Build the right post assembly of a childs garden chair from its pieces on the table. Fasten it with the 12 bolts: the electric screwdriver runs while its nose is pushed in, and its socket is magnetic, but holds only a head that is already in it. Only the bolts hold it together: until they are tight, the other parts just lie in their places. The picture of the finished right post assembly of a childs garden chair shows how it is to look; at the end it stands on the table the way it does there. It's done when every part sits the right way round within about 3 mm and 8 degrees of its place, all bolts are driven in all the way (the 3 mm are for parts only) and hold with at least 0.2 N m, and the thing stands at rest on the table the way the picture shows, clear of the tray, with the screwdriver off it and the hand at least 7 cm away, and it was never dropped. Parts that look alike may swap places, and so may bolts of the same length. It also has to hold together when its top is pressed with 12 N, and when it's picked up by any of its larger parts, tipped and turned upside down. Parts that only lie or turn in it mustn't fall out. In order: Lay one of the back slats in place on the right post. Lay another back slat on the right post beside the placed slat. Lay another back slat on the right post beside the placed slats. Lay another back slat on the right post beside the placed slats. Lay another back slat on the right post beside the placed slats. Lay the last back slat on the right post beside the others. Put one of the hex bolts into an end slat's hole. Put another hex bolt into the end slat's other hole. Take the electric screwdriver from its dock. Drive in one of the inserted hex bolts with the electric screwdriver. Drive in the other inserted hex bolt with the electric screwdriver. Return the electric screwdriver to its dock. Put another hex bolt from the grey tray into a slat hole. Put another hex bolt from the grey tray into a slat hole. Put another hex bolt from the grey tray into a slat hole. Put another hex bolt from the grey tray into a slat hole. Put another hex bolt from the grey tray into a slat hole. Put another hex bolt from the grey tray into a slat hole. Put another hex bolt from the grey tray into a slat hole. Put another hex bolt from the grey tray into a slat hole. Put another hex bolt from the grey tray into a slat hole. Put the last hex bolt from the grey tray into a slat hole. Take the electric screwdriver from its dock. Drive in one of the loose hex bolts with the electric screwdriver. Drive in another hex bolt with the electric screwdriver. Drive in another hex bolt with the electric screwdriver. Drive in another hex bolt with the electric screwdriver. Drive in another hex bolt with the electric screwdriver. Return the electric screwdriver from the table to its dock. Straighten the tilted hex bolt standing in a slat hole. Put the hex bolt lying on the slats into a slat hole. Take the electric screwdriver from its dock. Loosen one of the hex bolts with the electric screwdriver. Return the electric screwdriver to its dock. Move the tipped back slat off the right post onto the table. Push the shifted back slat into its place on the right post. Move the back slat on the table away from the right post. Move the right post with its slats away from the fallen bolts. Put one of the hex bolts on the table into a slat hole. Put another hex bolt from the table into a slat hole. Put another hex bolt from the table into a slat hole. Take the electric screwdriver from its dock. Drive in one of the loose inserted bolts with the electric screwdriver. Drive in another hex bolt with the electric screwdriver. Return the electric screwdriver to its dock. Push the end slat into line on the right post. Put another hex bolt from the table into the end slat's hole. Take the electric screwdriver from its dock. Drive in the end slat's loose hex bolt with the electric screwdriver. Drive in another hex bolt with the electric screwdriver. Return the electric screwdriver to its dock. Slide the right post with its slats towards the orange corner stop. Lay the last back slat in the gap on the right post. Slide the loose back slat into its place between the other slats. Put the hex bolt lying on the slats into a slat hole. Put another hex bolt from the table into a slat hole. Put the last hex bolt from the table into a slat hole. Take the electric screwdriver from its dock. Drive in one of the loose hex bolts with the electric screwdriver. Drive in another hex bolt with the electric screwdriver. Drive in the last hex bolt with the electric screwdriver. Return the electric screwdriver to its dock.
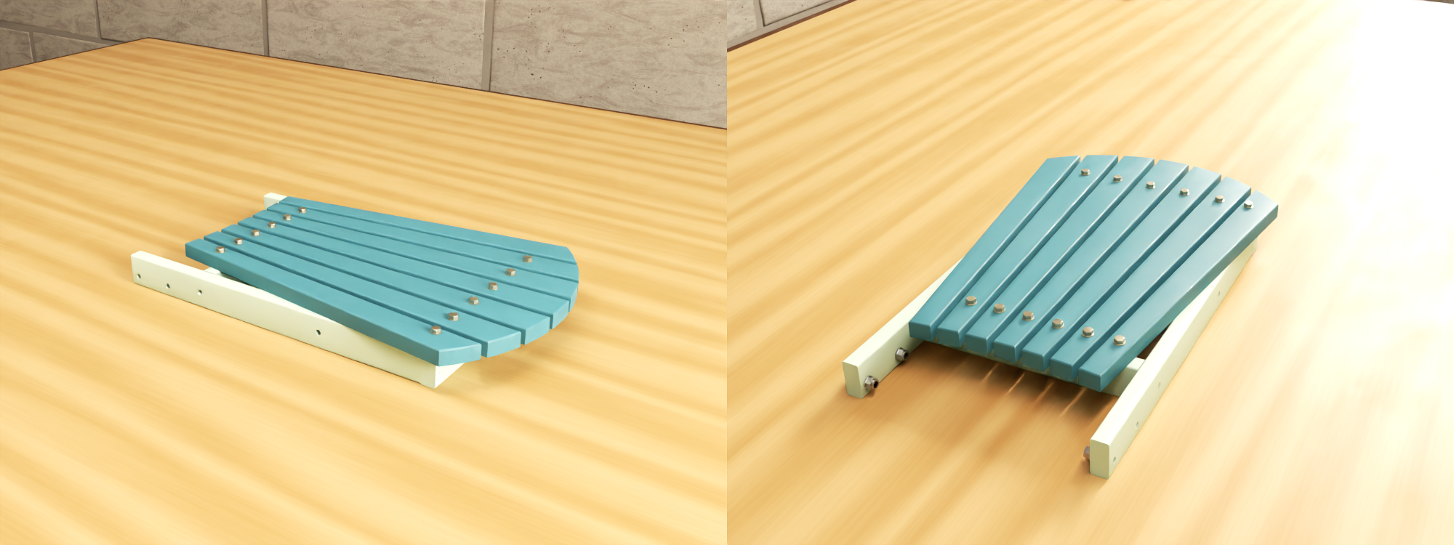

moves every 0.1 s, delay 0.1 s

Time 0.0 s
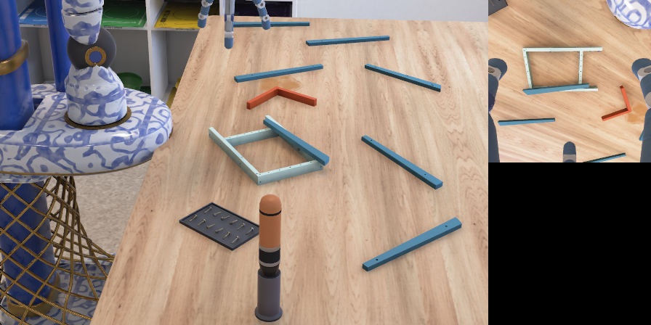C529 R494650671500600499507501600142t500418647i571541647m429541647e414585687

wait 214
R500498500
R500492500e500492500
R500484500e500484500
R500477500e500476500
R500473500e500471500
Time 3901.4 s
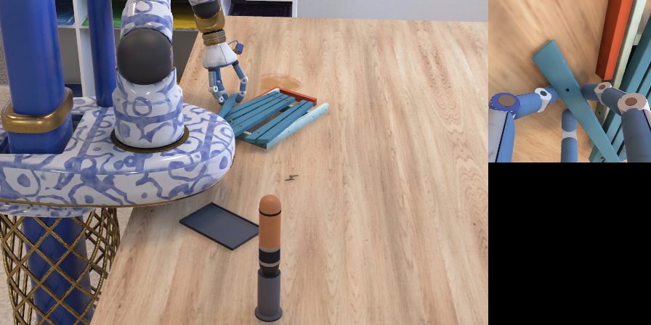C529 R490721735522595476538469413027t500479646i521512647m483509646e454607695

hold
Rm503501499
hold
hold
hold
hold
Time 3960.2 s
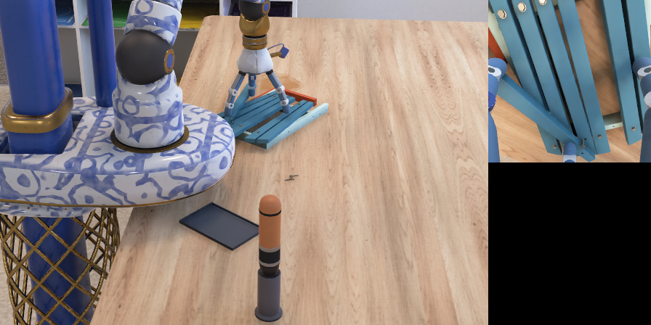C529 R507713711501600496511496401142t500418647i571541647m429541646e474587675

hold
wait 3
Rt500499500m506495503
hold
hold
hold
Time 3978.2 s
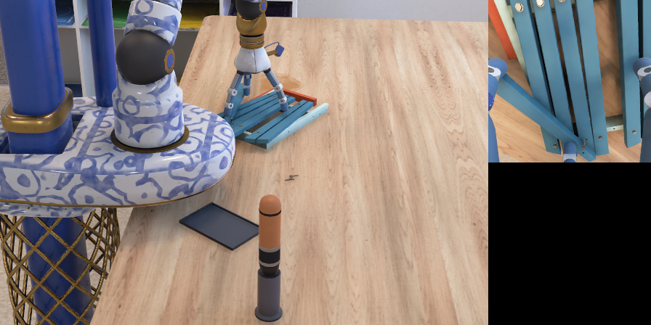C529 R506713713502600496519496402142t500418647i571541647m429541647e474587676

hold
hold
hold
hold
hold
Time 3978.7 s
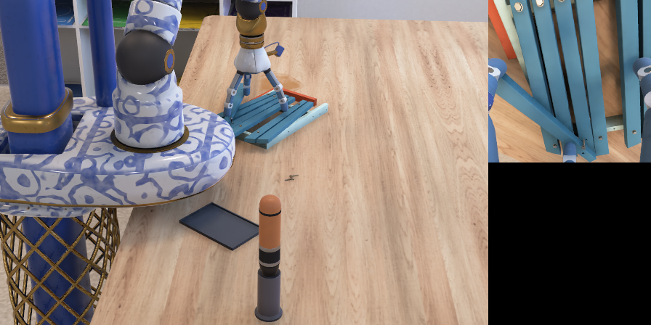C529 R506713713502600497519496402142t500418646i571541647m429541646e474587676

hold
hold
hold
hold
Rm506494503
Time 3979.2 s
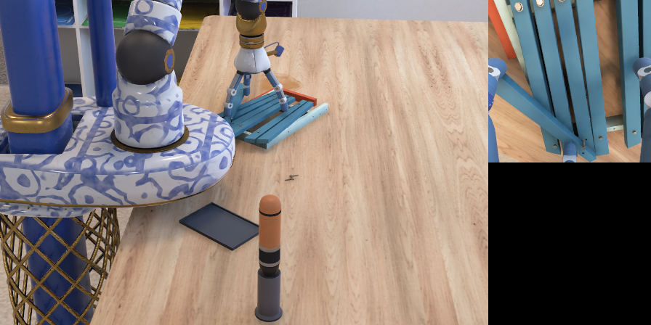C529 R506713713502600497519496402142t500418646i571541647m429541646e474587676

hold
hold
Rt500498500
Rm506494504
hold
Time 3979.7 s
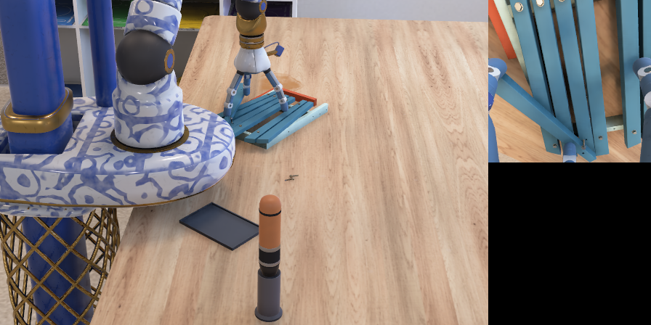C529 R506713713502600497519496402142t500418647i571541647m429541646e474587676

hold
hold
Rt500499499
Rm505496502
Rt500501500
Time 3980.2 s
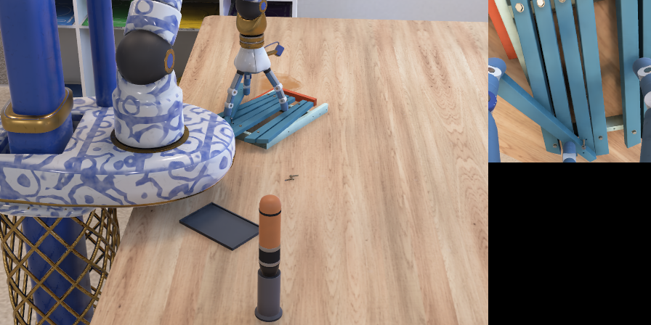C529 R506713713502600497519497402142t500417646i571541647m430539648e474587676

Rm501500500
Rm501500500
Rm501500500
hold
hold
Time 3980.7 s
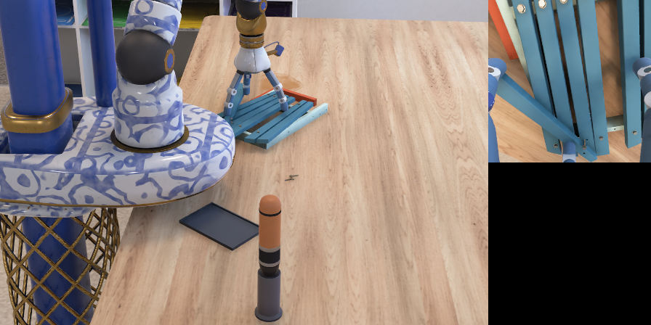C529 R505713713502600497519496402142t500418646i571541647m429540647e474587676

Rm503499501
hold
R499504500502499497500
R499504500502498497500
R499504500m505498502
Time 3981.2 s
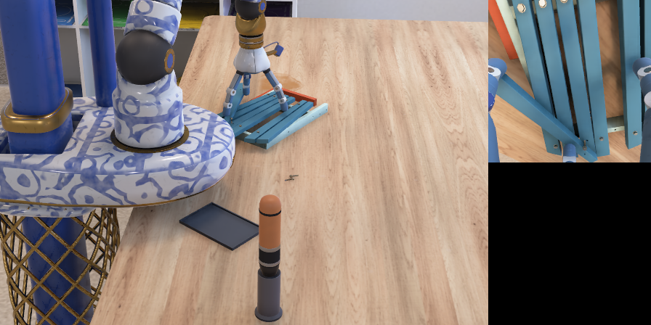C529 R505713713502600497519497402142t500418647i571541647m427542646e473587676

R499504500502498498500
Rm506497503
Rm507497503
hold
hold
